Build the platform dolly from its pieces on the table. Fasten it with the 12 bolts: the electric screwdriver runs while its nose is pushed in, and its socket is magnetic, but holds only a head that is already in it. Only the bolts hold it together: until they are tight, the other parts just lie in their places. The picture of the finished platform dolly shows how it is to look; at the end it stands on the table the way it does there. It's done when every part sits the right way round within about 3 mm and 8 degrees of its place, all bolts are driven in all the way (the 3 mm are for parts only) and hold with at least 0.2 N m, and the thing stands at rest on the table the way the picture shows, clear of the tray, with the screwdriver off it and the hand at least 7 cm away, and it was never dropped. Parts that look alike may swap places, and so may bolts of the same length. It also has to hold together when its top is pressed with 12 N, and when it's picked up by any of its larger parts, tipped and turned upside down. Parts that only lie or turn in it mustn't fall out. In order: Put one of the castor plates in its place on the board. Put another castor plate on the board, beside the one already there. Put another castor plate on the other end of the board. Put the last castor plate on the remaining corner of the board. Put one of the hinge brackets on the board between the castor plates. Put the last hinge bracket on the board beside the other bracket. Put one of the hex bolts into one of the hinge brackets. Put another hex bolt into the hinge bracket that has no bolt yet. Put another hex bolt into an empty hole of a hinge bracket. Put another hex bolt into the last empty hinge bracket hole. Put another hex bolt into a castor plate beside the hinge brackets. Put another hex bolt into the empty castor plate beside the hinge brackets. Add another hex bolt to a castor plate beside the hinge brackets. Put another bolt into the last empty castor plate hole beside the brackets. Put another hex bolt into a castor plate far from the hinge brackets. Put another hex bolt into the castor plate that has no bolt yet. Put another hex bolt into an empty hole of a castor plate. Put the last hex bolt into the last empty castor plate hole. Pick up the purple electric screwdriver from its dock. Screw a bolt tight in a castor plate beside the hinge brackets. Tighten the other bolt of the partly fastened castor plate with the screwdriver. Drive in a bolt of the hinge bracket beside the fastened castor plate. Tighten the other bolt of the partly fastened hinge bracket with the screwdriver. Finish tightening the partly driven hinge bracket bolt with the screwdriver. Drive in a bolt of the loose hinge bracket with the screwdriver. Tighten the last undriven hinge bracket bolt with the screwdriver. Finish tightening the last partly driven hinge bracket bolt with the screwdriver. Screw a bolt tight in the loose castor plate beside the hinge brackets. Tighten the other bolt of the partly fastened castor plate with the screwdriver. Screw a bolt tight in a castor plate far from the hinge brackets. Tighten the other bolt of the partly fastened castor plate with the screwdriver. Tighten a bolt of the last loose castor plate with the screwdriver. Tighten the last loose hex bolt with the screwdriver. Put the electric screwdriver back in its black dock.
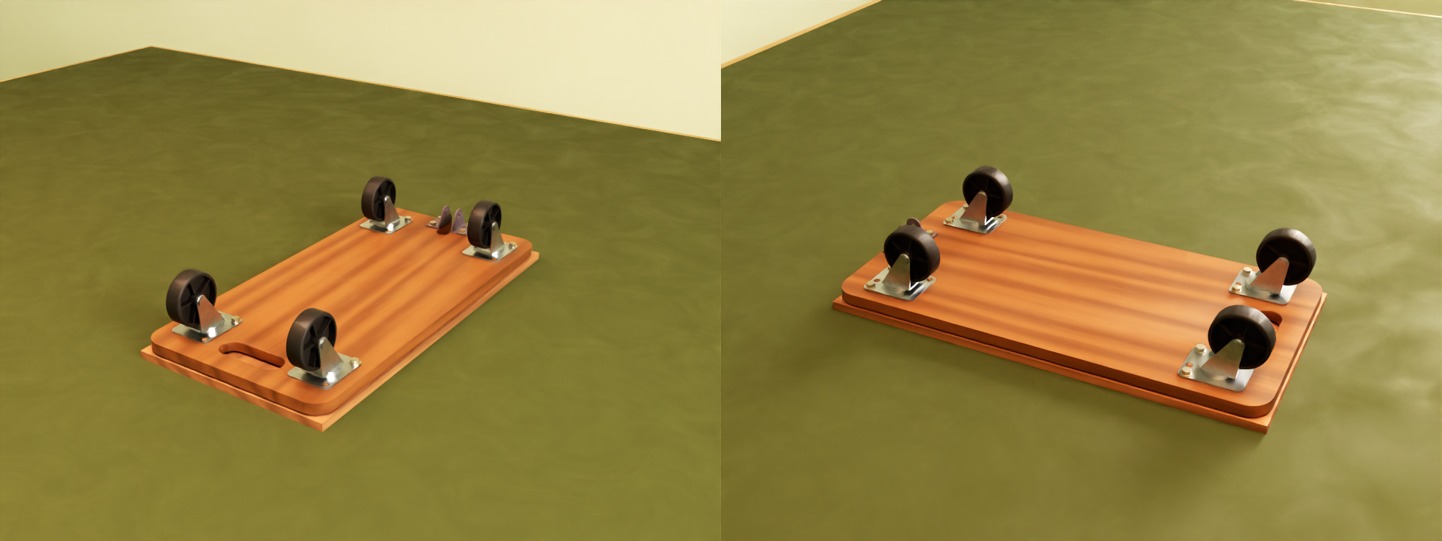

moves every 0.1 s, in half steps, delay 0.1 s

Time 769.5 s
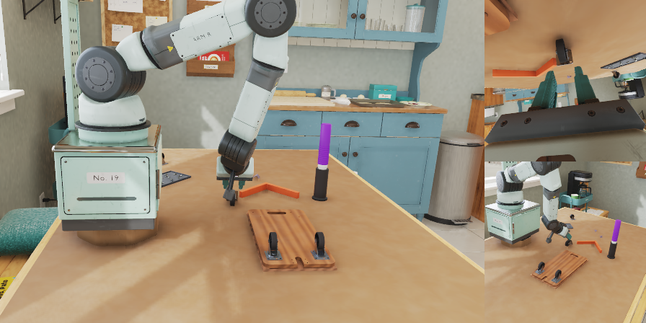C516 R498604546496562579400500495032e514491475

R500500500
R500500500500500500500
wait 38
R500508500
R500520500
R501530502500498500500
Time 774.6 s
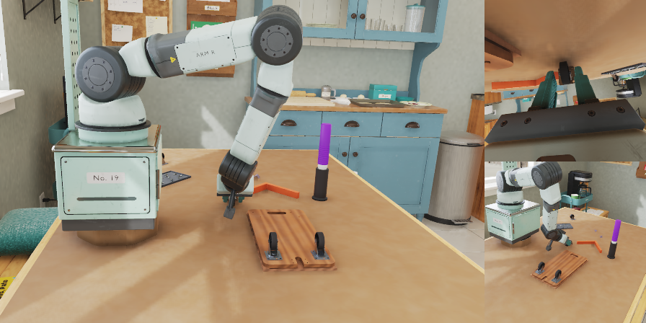C516 R498614546495561579400500494032e518502475

hold
R500500500500500500468
hold
hold
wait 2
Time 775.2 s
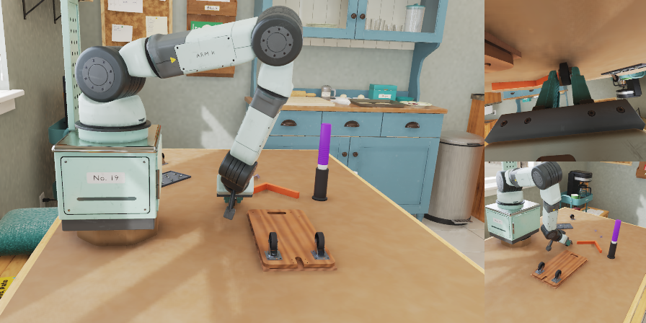C516 R498614546495561579400500494012e518502475

hold
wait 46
R500498500
R500484500
R502468499496500500500
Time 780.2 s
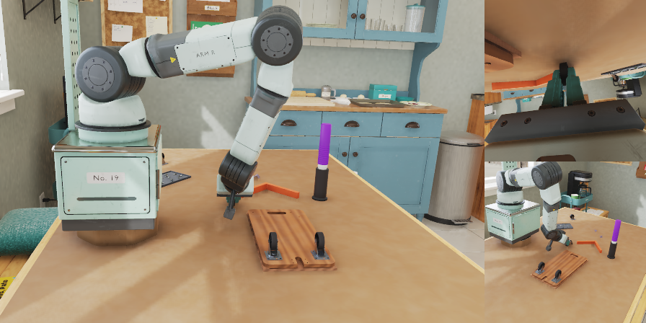C516 R498612546495562579400500494011e518501475

R512454492482504495500
R523448482465506492500
R537454471444508489500
R549468463429510490500
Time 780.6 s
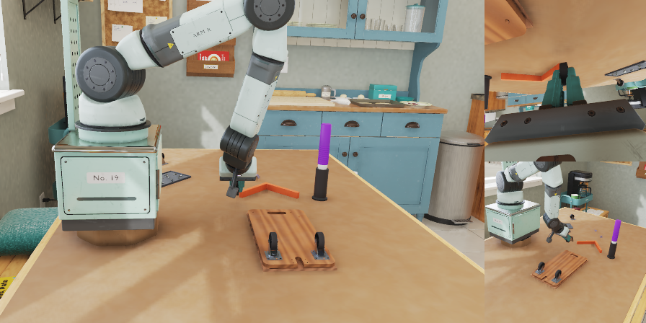C516 R504603541503583556400505498011e510478487

R554474456420512490500
R552480451419512493500
R553486448418512495500
R552490446417512498500
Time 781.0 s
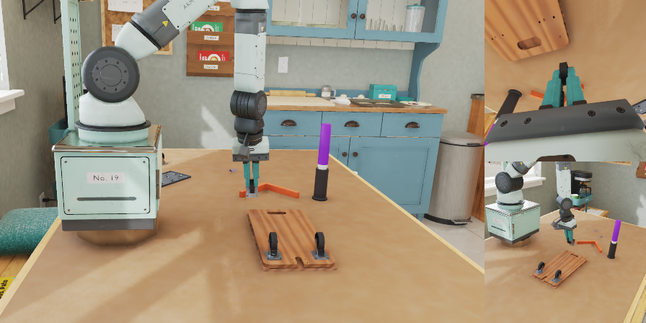C516 R514599532509599508400509501011e492461516

R550492443415512503500e472534618
R548494439414512506500
R546498438416512509500
R542504440417512511500
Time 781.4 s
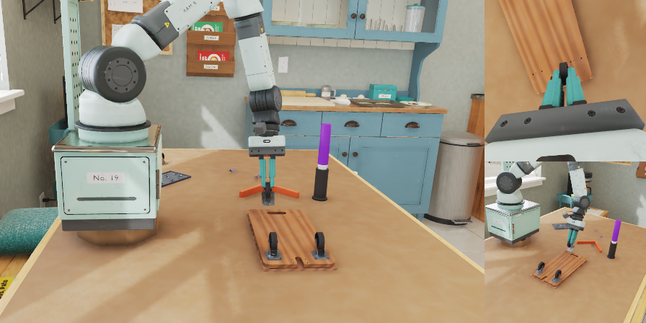C516 R524597520503586450400507505011e490472537

R537514442420512514500
R533524449427510515500
R526536461448508512500
R516542477470504508500
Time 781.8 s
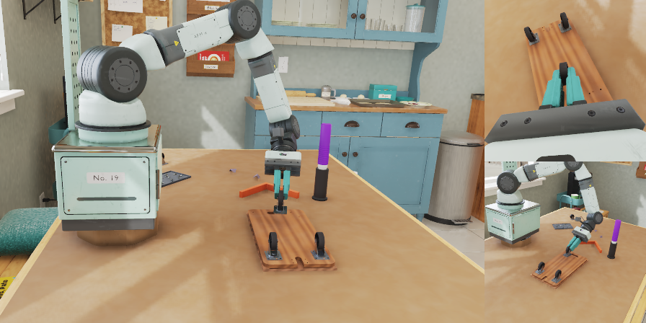C516 R530601510490552415401501512011e498500549

R506536490
R503526496496500500500
R502516499
R500510500500500500500
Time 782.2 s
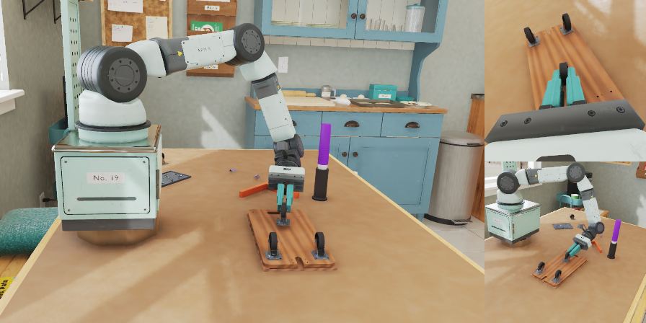C516 R531607509489546412401500513011e500509550

R501506502
hold
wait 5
R500500500500500500521
hold
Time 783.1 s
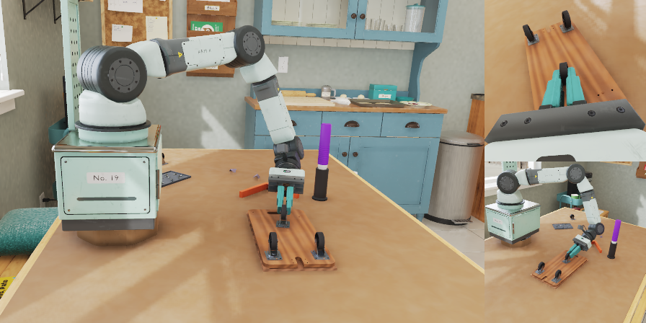C516 R531608509489547412401500513011e500509550

hold
hold
hold
hold
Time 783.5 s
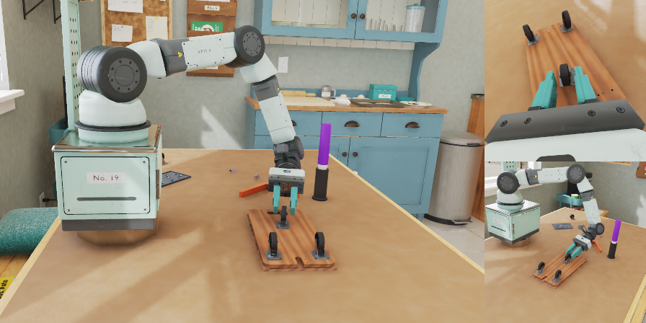C516 R531608509489547412401500513032e500509550

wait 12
R501496502
R502488508
R502478513504500500500
R502472513515500499500
R503470505532502498500
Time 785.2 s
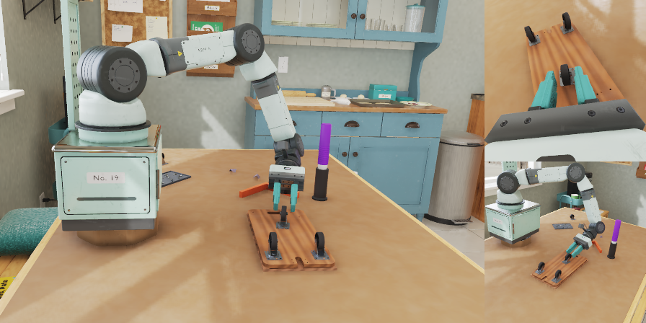C516 R532605511489549413401500512032e499504549

R500474496554502496500
R498478487571502495500
R498480487578502491500
R499480489575502490500
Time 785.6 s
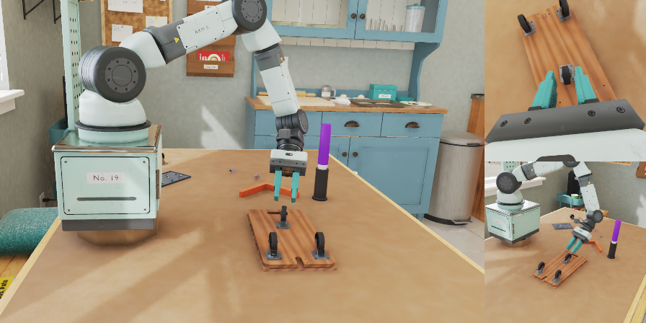C516 R532600509490580441401498513032e500478529

R499476489577502490500
R500474491570500489500
R500476491555500489500
R500484496536500492500
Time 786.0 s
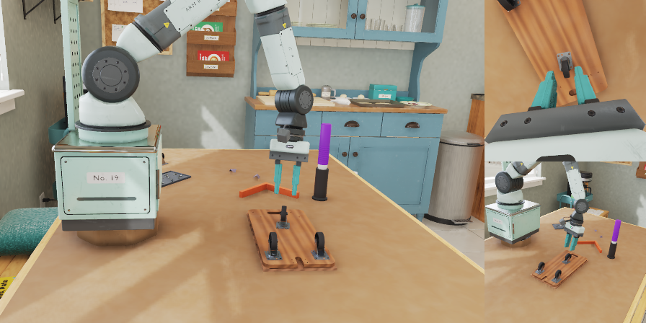C516 R531594507498600492401499512032e498463498

R500494500516500497500
R500498500
hold
hold
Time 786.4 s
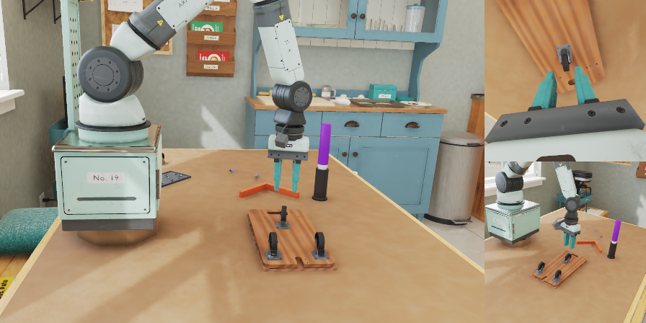C516 R531593507500600500401500512032e497462492

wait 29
R500502500
R501512502
R500524504
R501538506
